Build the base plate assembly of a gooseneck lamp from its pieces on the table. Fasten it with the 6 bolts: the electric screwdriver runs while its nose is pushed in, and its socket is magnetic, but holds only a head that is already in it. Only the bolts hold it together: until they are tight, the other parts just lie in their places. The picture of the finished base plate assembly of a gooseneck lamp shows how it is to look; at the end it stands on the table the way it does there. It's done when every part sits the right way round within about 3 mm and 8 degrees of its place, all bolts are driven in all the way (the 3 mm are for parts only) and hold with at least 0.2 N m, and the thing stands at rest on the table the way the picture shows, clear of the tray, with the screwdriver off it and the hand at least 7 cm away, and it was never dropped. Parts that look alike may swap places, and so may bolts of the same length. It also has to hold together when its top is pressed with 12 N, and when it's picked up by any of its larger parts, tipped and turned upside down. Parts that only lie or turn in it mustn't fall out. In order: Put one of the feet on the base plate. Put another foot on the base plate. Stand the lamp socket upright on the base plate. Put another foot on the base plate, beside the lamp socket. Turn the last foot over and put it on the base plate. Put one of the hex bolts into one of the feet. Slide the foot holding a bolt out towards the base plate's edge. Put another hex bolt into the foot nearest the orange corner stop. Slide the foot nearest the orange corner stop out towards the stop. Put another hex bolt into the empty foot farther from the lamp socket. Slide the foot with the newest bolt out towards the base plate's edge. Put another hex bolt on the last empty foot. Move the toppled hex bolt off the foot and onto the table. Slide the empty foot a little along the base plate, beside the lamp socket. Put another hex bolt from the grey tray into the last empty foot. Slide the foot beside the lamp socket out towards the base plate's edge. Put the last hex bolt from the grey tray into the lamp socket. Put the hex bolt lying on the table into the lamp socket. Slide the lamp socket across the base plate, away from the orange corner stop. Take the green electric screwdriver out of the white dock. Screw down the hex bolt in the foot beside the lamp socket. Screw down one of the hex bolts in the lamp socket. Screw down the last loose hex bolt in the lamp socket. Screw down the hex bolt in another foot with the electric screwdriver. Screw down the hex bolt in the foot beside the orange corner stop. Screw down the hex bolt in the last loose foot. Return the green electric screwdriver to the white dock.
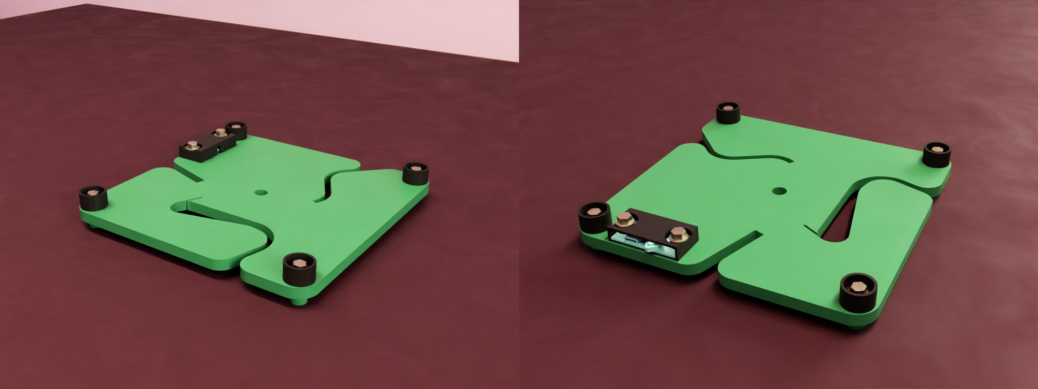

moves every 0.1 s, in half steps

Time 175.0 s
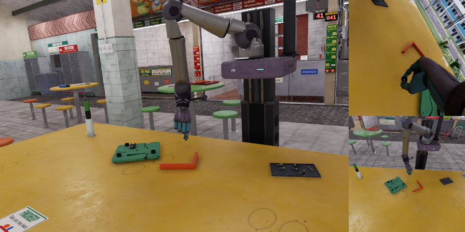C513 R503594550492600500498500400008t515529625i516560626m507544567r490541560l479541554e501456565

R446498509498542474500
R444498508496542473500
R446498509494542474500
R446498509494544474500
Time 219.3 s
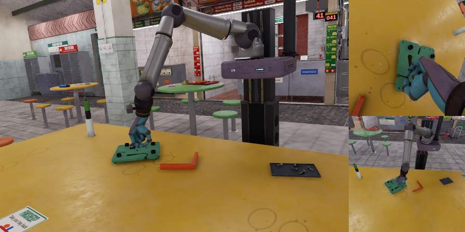C513 R458593521537592486419539544000t517535606i519555608m506543571r490541562l479540556e500463556

R403496548477546502500
R405496544478544504500
R410500543479542503500
R422500537482538505500
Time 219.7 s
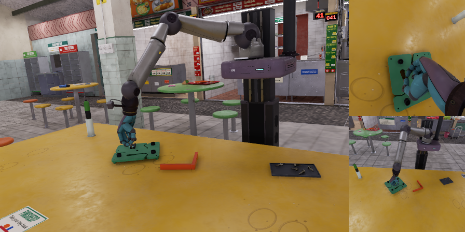C513 R442593527530589467432544558000t517535606i519555608m506543571r490541562l479540556e497470567

R438500531485532504500e493534529
R458508522491522503500
R474514514493514503500
R489514509
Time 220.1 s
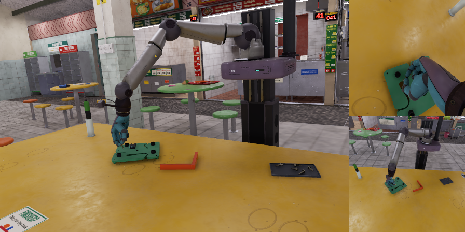C513 R434594531523587457440548564000t517535606i519555608m506543571r490541562l479540556e496475571

hold
hold
R502498501
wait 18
Rt500501500
